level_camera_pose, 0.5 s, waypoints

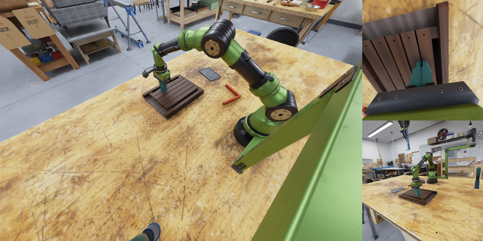R -106 492 580, 0 100 0, -69 0 72, 5. Camera 536, 0 82 57, 100 0 0
R474623395500600500431500572005

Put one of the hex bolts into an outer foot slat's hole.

R471622392500600500431500572000
